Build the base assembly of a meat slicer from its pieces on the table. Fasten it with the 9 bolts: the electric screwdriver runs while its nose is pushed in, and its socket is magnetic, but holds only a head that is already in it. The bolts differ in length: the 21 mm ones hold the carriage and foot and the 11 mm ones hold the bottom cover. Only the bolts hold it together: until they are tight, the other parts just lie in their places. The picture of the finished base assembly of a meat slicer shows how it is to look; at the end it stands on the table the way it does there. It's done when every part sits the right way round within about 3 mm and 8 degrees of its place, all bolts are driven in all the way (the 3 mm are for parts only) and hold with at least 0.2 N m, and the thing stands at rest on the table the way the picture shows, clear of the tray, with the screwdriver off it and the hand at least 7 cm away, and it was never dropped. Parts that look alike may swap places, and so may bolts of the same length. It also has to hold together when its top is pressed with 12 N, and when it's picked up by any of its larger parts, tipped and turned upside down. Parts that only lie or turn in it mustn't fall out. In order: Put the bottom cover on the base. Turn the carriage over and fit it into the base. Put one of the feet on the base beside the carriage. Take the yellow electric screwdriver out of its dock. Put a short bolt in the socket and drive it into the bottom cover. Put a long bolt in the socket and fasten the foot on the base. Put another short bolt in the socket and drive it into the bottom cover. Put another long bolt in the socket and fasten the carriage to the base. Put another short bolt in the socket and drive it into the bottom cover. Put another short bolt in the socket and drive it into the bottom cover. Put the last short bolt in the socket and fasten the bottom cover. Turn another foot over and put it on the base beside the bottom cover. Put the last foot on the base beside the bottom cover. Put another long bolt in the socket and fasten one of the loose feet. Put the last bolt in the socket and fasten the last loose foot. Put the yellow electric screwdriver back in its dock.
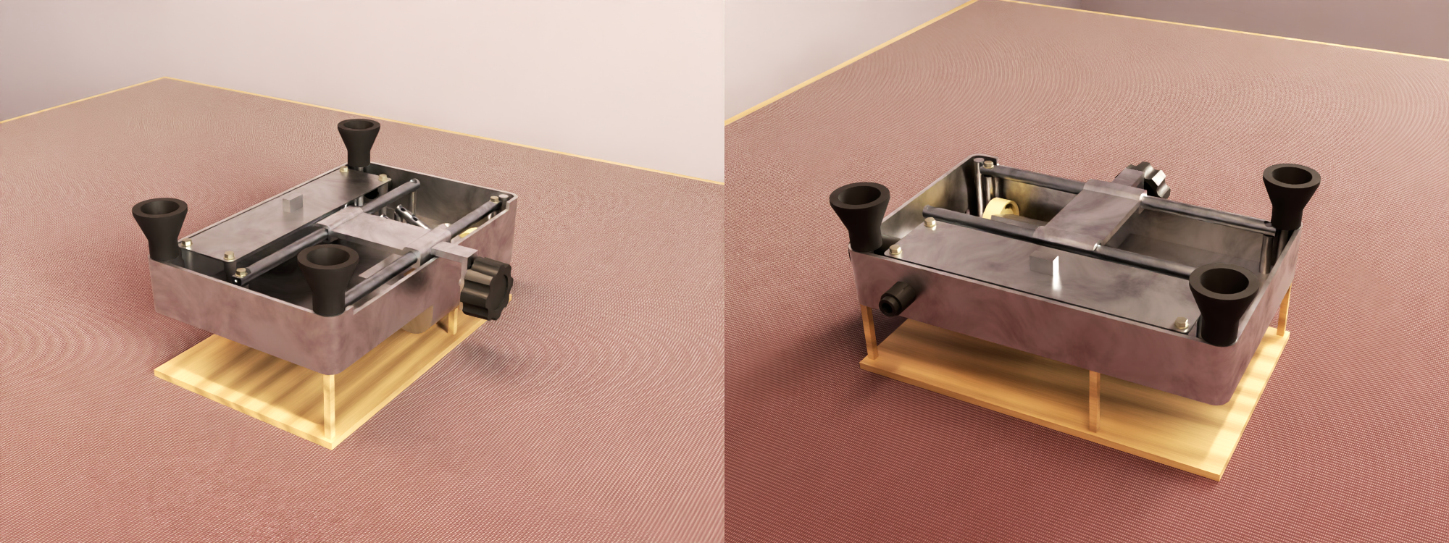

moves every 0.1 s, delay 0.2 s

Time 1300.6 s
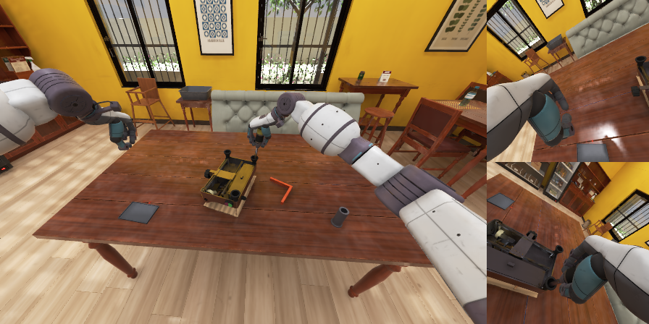C538 R518604420500599513414493550022t522531652i534574653m509573654e604576312 L393581377500600500518500402001t524457633i527426635m509445593e336539253 E500538

R499499500499500499500
R498499501499500498500
R497498501499500498500
R497498501499500498500
R497499501499500498500
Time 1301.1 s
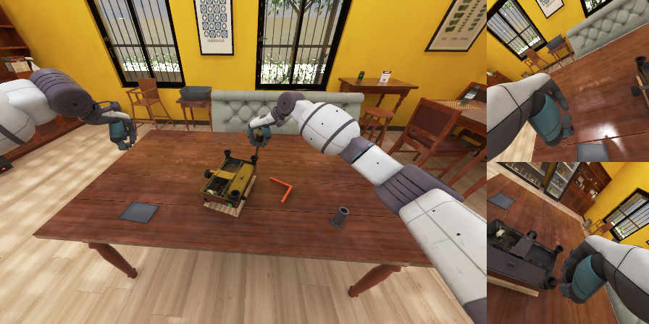C538 R518604420501599512413495550022t522531652i534574653m509573654e603575313 L393581377500600500518500402001t524457633i527426635m509445593e336539253 E500538

R498499501499500498500
R498499501499500498500e498494504
R498499501499500498500t502520495
R498499501499500498500
R497499501499500498500
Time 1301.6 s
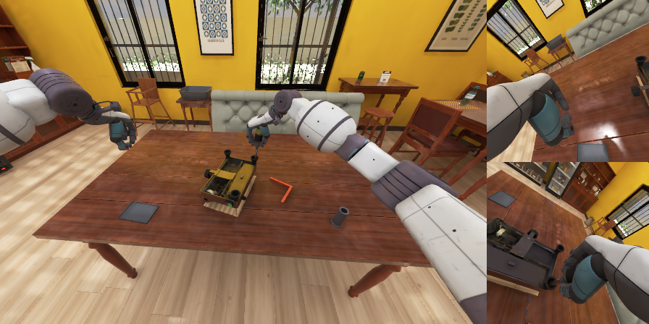C538 R517603420504599510413499550022t522531652i534574653m509573654e601572315 L393581377500600500518500402001t524457633i527426635m509445593e336539253 E500538

R497499501499500498500
R497499501499500498500
R497499501
R497499501499500498500
R498499501
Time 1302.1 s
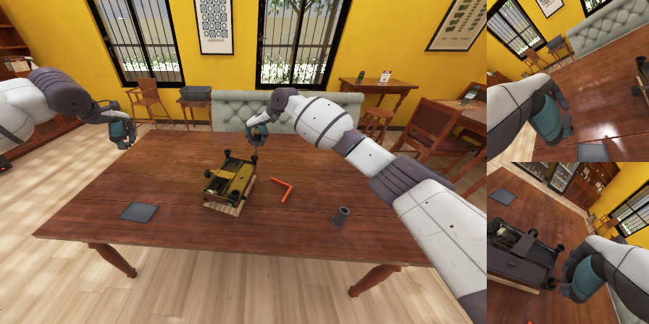C538 R516603421508599508413502550022t522531652i534574653m509573654e599571316 L393581377500600500518500402001t524457633i527426635m509445593e336539253 E500538

R498499501499500498500t503521495
R498499501
R497499501499500499500
R498500501499500499500
R498500501
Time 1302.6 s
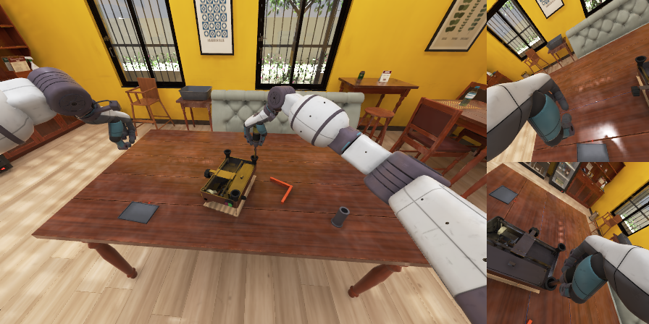C538 R515603421511599507413506550022t522531652i534574653m509573654e596569318 L393581377500600500518500402001t524457633i527426635m509445593e336539253 E500538

R499501501
hold
R500501500500500500500
hold
hold
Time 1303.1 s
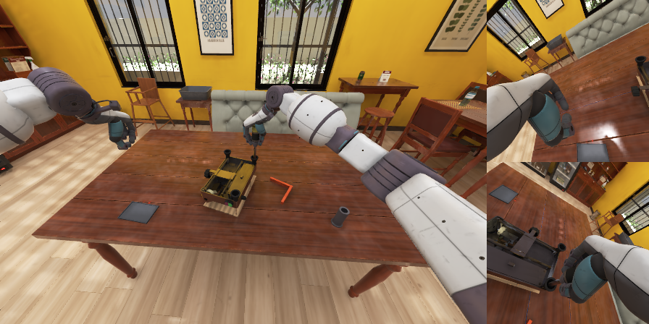C538 R514603422512599506414507550022t522531653i534574653m509573654e595568318 L393581377500600500518500402001t524457633i527426635m509445593e336539253 E500538

hold
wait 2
R500498500
R500495500
R499491501
R500487500
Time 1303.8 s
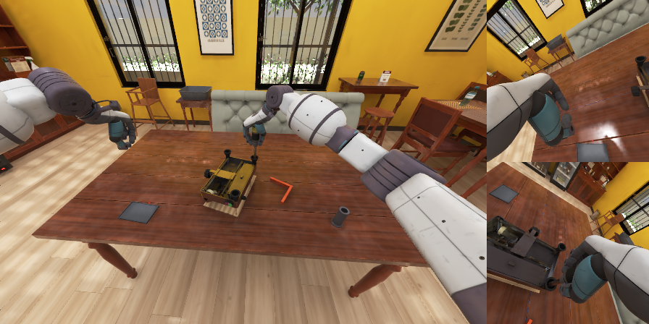C538 R514603422512599506414508550022t522531653i534574653m509573654e595568318 L393581377500600500518500402001t524457633i527426635m509445593e336539253 E500538

R500485499
R500485500
R500486500
R500489500
R500492500
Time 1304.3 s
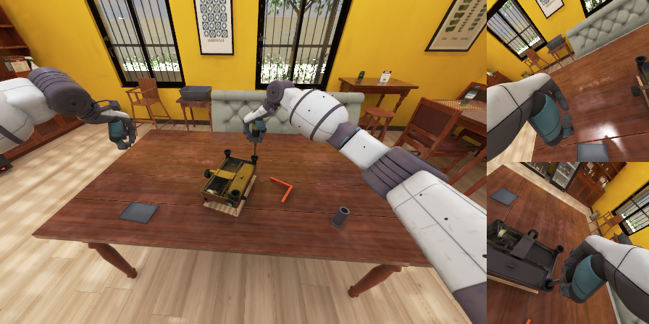C538 R514598422512599506414507550022t522531653i534574653m509573654e595566319 L393581377500600500518500402001t524457633i527426635m509445593e336539253 E500538

R500495500
R500497499
hold
hold
Rt502521494
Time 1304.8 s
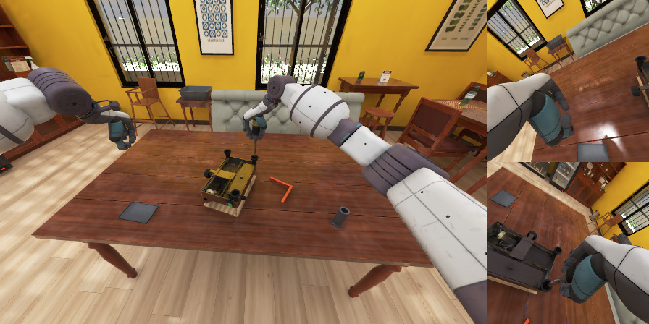C538 R514595422512599506414507550022t522531653i534574653m509573654e595565319 L393581377500600500518500402001t524457633i527426635m509445593e336539253 E500538

hold
hold
hold
hold
hold
hold
Ri498488496
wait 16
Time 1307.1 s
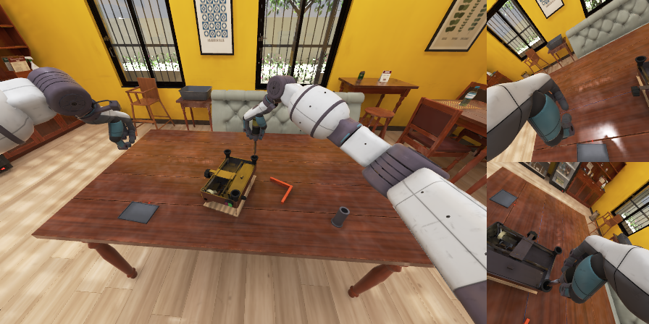C538 R514595422512599506414507550022t522531652i534574654m509574654e595565319 L393581377500600500518500402001t524457633i527426635m509445593e336539253 E500538

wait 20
R501500499501500501500
R503504498502500503500
R506508497503500504500
R507509497503500505500
R506508496503500505500
R505508497502500505500
